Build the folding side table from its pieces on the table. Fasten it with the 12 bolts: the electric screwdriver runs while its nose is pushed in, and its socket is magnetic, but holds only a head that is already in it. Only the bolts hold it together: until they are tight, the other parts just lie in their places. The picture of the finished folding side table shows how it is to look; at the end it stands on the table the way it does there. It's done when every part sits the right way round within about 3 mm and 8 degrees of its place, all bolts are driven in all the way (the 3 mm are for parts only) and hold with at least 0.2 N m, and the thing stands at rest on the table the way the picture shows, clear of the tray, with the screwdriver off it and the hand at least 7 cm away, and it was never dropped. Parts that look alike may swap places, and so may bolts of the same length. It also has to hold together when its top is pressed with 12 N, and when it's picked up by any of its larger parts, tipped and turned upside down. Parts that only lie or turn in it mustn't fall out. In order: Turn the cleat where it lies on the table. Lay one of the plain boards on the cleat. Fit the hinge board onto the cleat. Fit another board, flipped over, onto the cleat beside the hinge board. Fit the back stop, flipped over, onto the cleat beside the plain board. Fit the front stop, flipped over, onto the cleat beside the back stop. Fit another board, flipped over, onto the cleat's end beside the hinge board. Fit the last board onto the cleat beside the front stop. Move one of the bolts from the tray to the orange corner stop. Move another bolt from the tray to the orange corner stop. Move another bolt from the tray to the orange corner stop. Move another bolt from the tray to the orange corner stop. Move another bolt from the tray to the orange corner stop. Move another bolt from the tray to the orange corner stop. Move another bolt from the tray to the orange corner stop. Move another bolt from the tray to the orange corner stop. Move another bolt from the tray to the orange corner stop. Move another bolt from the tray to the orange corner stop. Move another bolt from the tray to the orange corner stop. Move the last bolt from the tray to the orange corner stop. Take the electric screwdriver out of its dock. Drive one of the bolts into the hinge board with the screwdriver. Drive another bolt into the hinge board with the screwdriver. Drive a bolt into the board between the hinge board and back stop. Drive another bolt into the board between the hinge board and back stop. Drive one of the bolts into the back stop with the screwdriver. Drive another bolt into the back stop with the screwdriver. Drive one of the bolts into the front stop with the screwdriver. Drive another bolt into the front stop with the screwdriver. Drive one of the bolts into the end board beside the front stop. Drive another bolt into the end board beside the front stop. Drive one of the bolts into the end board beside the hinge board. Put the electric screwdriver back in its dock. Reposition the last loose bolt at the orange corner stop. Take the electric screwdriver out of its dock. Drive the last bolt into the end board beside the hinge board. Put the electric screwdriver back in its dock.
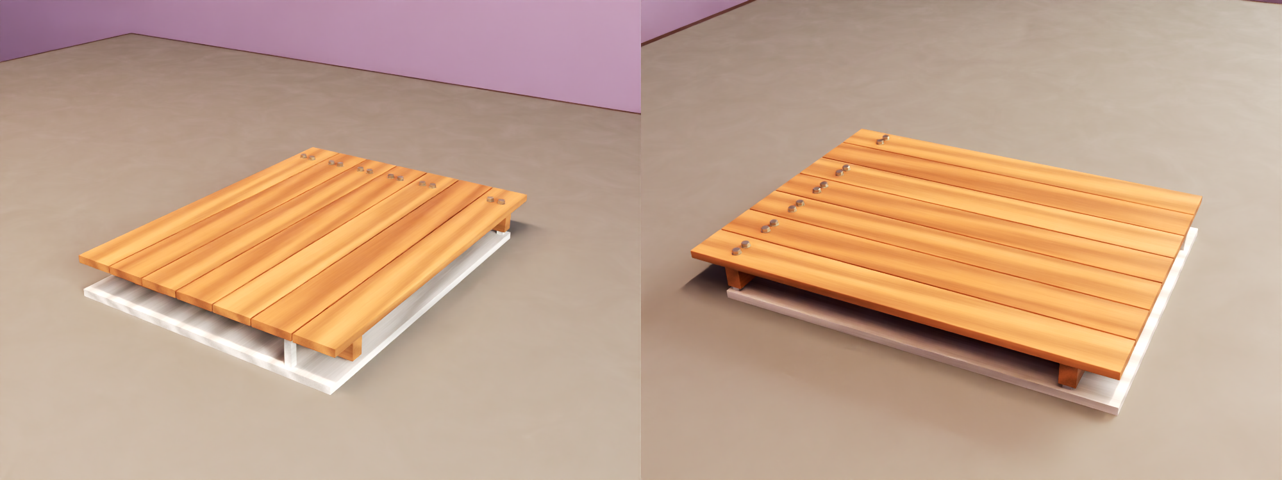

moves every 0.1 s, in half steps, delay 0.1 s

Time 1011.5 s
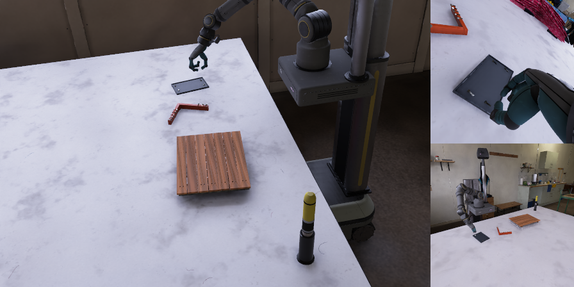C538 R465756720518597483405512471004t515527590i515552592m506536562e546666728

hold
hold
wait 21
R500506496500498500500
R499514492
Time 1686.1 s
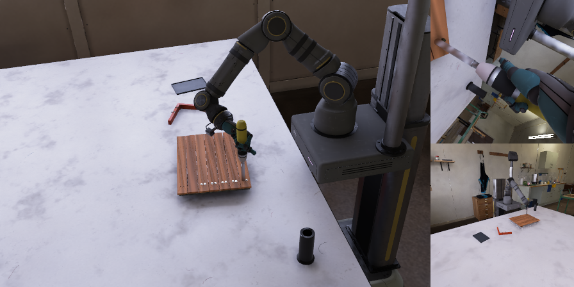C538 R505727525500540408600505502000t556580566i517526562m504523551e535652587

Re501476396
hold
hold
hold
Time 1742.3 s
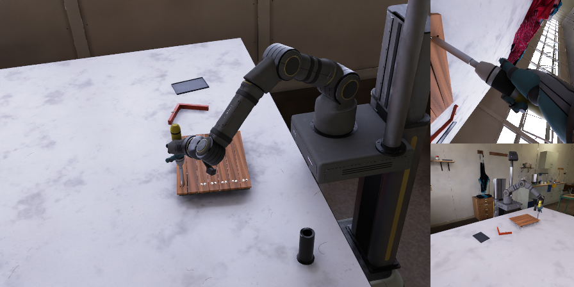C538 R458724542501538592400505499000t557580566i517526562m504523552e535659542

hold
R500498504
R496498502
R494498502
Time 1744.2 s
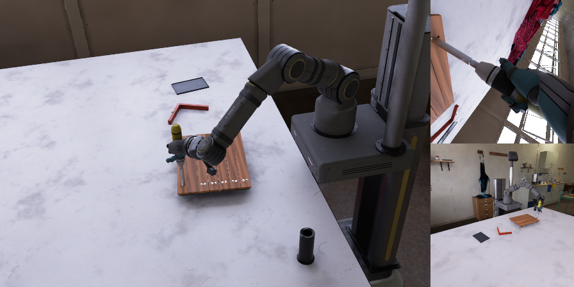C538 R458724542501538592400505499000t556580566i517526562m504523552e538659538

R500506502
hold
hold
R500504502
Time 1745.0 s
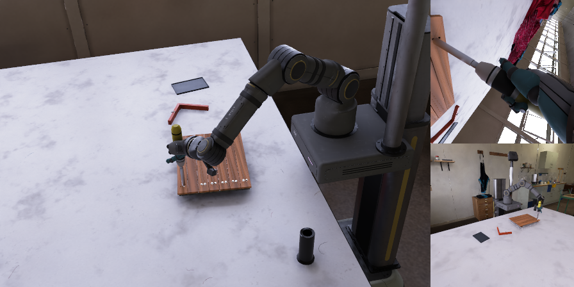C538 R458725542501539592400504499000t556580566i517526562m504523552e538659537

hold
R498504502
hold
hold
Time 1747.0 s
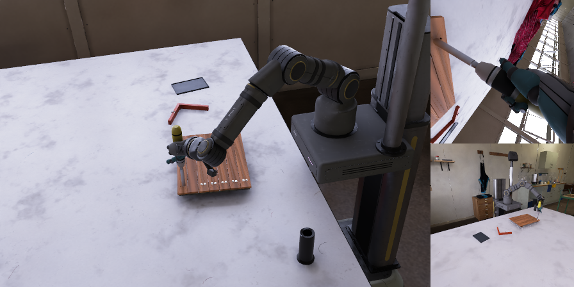C538 R459726542501539592400504499000t556580566i517526562m504523552e538659537

R498506502
hold
hold
hold
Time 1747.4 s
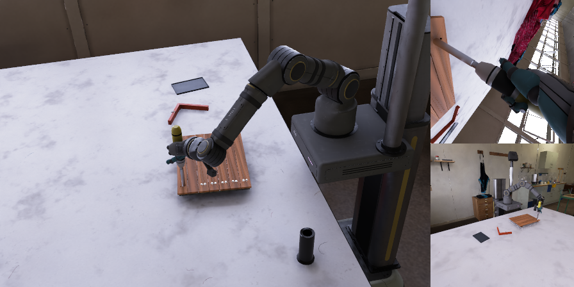C538 R458726542501539592400504499000t556580566i517526562m504523552e538660537

hold
hold
hold
R500504500
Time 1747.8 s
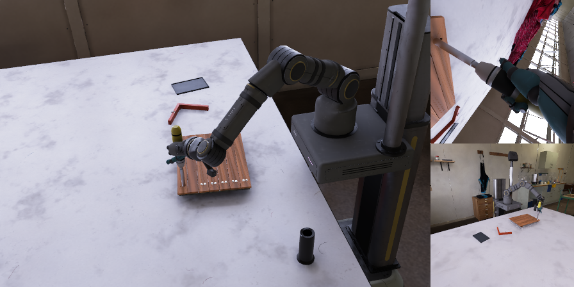C538 R458726542501539592400504499000t556580566i517526562m504523552e538660537

hold
R500506500
hold
hold
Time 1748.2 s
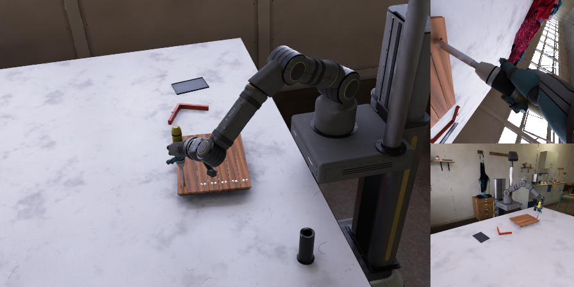C538 R458726542501539592400504499000t556580566i517526562m504523552e538660537

hold
hold
hold
hold
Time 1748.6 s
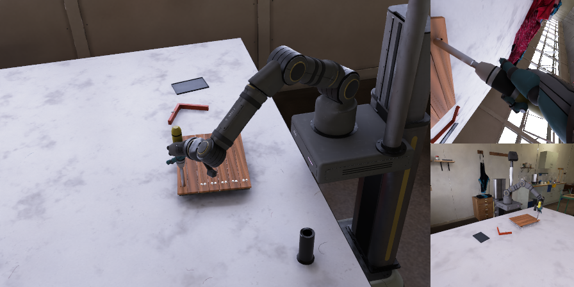C538 R458726542501539592400504499000t556580566i517526562m504523552e538660537

hold
hold
hold
hold
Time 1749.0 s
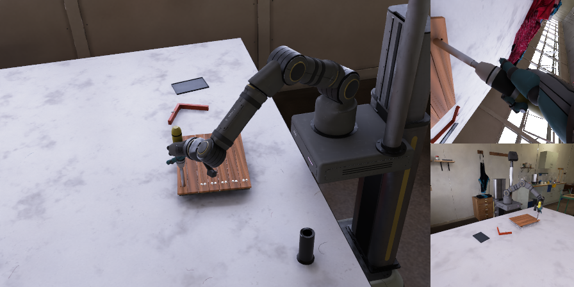C538 R458726542501539592400504499000t556580566i517526562m504523552e538660537

Re537512447
hold
hold
hold
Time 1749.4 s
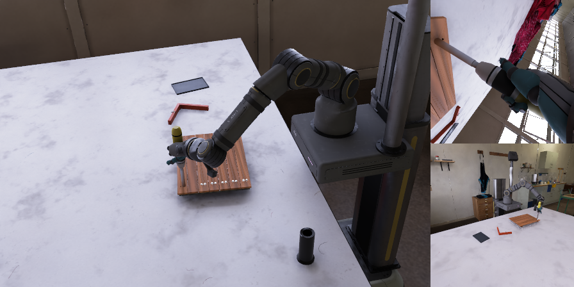C538 R459727542500539592400505499000t556580566i517526562m504523552e541660533

hold
hold
R500506502
hold
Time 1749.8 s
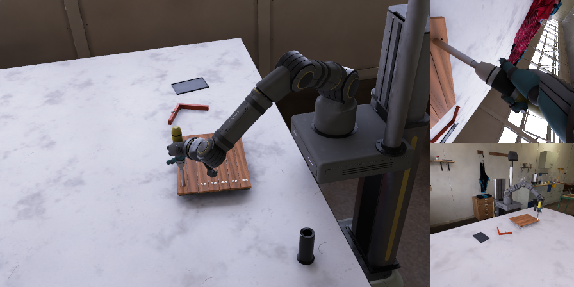C538 R458726542501539592400504499000t556580566i517526562m504523552e542661531

hold
hold
hold
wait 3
R498506500
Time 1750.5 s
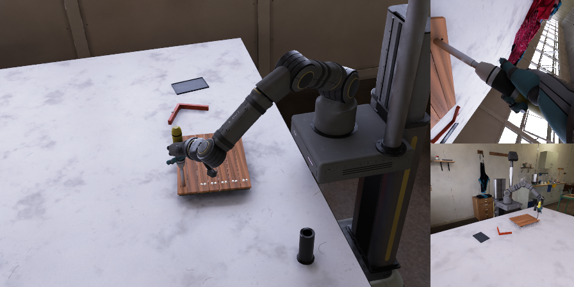C538 R458727542501539592400504499000t556580566i517526562m504523552e542661531

hold
hold
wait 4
Re503508490
hold
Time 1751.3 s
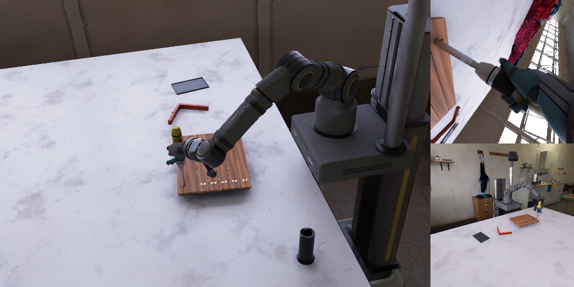C538 R458727542501539592400504499000t556580566i517526562m504523552e542661531

hold
hold
hold
hold
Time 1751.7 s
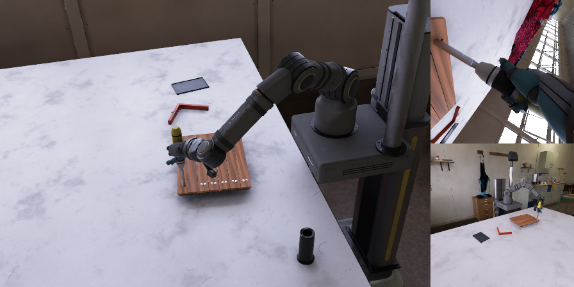C538 R458727542501539592400504499000t556580566i517526562m504523552e543662530

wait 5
R500502502
R500496502
R506494496508500503500
R517494485517500513500
R528496472527500520500
R535498461532500528500
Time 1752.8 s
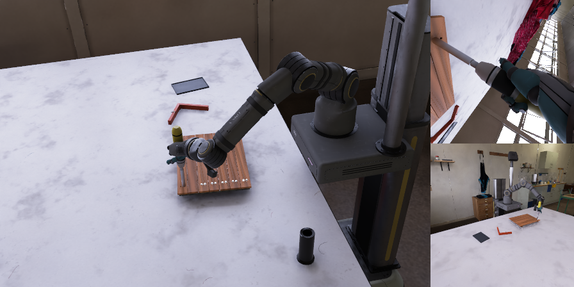C538 R459726542500537593400503499000t556580566i517526562m504523552e544662529

R537502457536500530500
R537504455536500530500
R537508457534500528500
R533508462532500526500
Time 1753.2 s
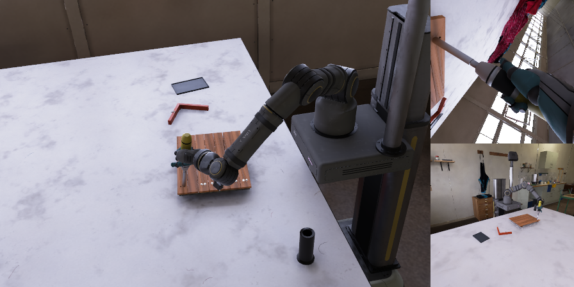C538 R464725536496520598401488498000t556580566i517526562m504523552e547668522

R526506470525500520500
R519502479519500515500
R511494487
R507486491
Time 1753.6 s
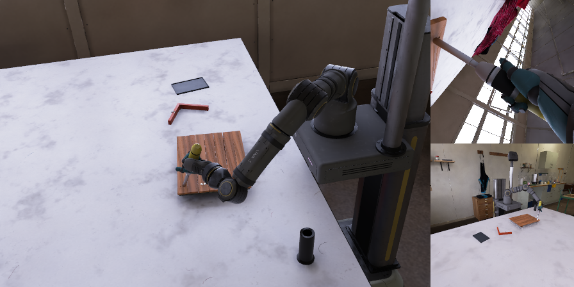C538 R469725530494504600403476495000t556580565i517526562m504523552e550677516

R506476496502502502500
R506468496
R506470496
hold
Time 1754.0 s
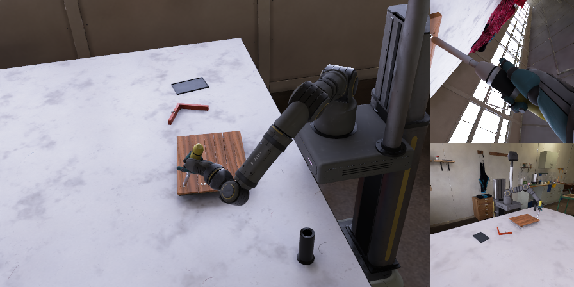C538 R470723529495502600403475495000t557580565i517526562m504523552e550676516

hold
hold
hold
hold
hold
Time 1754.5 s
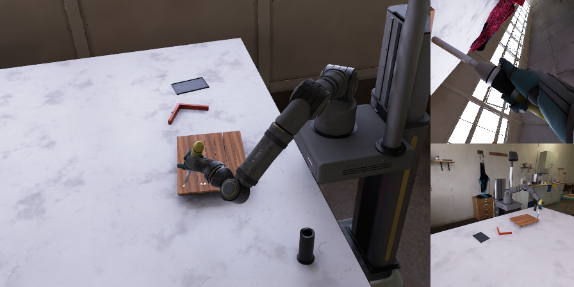C538 R470720528495502600403475496000t557580565i517526562m504523552e551675516

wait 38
R500496502
R504488500498498500500
R510474495498496498500
R519452489496494498500
R527430482496494496500
R531416478494492496500
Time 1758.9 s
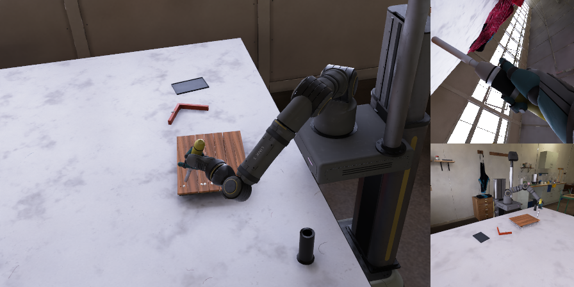C538 R471718528493502600403476494000t557580565i517526562m504523552e553672517

R534410476494492494500
R542418471494488494500
R550430465493488492500
R557446460493484490500
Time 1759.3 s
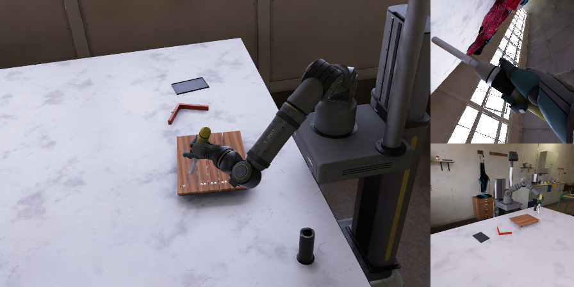C538 R476705524489505599403478490000t557580565i517526562m504523552e559661520

R559458456493484490500
R563466454491482491500
R563470454491482491500
R567472451491482491500
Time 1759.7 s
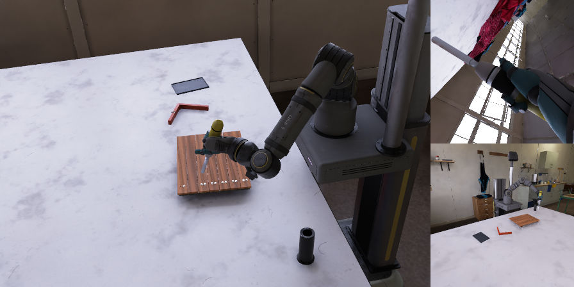C538 R486697516479510597403483481000t557580565i517526562m504523552e568651524

R569474453493482488500
R569476451493480488500
R569480453493480488500
R569484451493480488500
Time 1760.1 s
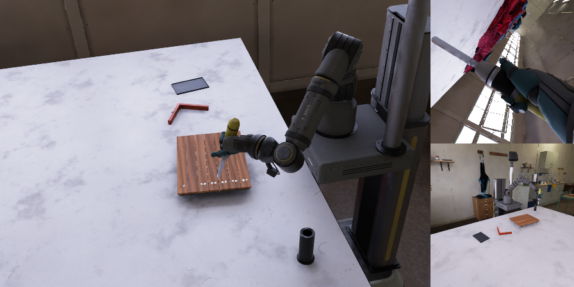C538 R495694509471514595405487473000t557580565i517526562m504523552e572646527

R569488451493480488500
R569492449493478488500
R567494449493478488500
R569494449493478488500
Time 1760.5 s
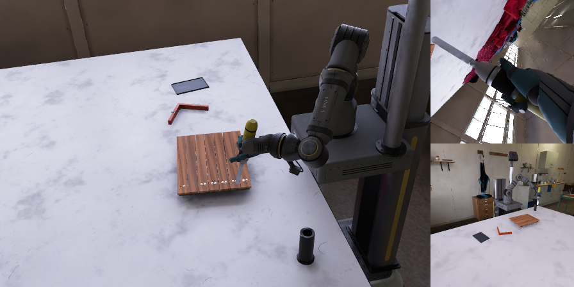C538 R506692501462519590408491463000t557580565i517526562m504523552e577643531

R569494449493478488500
R569490451493476488500
R569484453495476488500
R569482455495476488500
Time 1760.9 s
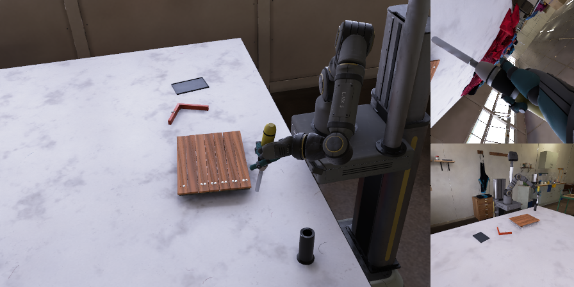C538 R516692493452525584413495452000t557580565i517526562m504523552e580641533

R569480453495476488500
R569486453495476488500
R569492451495476488500
R569500453495476488500
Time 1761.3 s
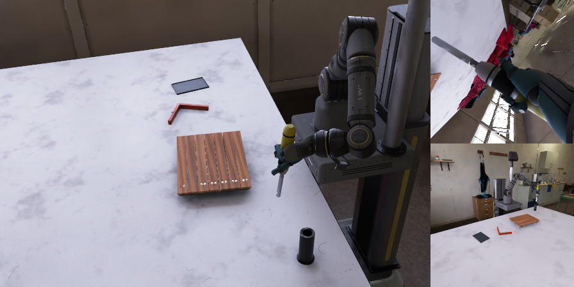C538 R527690485443529577420499441000t557580565i517526562m504523552e583639536

R571508453495474490500
R569518453497474490500
R567526453497474490500
R555532460497480490500
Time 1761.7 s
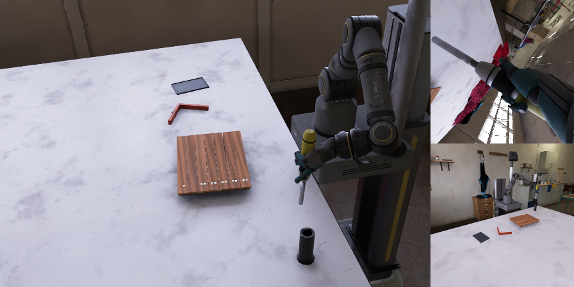C538 R538691476434534567429503429000t557580565i517526562m504523552e586640535

R542536469497484492500
R525534482
R512528493
R502518500
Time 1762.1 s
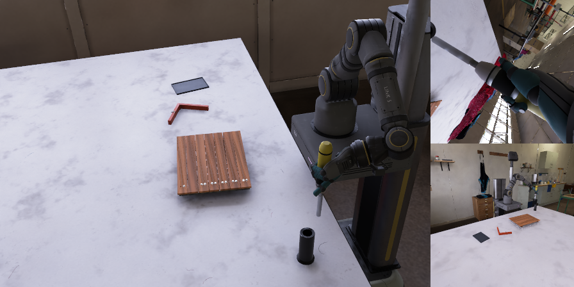C538 R545696471430537561435504424000t557580565i517526562m504523552e588641534

R498508502
hold
hold
hold
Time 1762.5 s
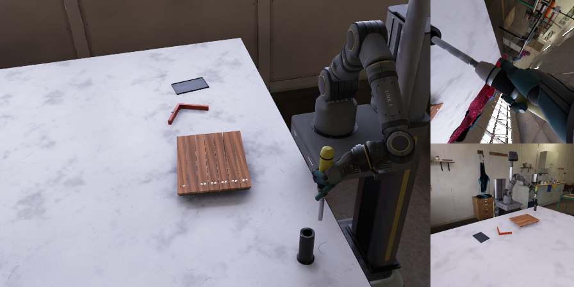C538 R545699470430537561436505423000t557580565i517526562m504523552e588641533

hold
R498498502500498498500
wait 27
R494500500
R490504499
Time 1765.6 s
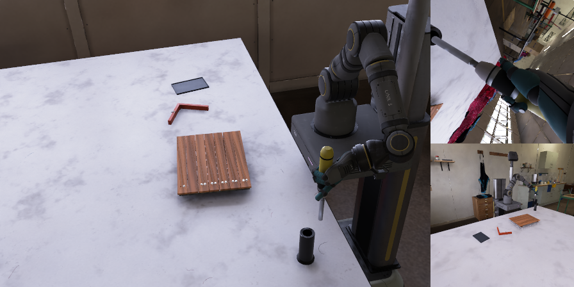C538 R545699470429537560437505423000t557580565i517526562m504523552e588641533

R480510497
R472514496
R466518494498500498500
R464520494
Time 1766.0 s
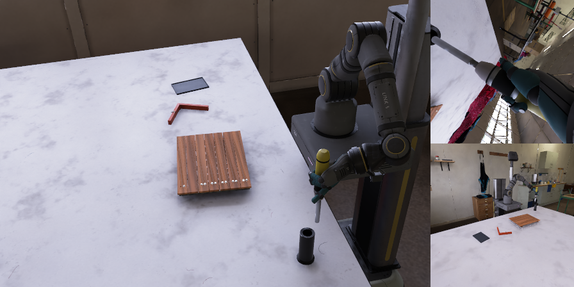C538 R542701470430537560437505423000t557580565i517526562m504523552e587642532

R468522494
R474520496
R484518499
R492514501
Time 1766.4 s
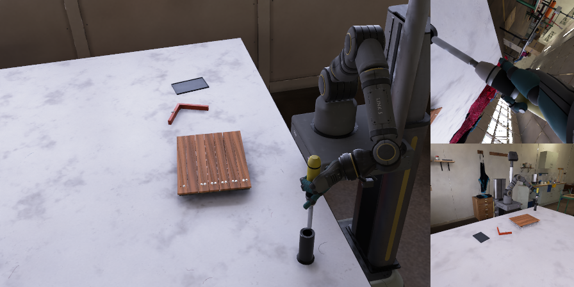C538 R538704469430538560437505423000t557580565i517526562m504523552e586643530

hold
R498504502
hold
hold
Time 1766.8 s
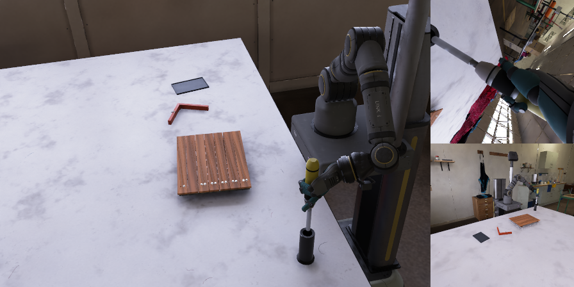C538 R537706469430538560437505423000t557580565i517526562m504523552e586644529

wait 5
R498500502
R498504502
R498508502
R500510502
R500512502
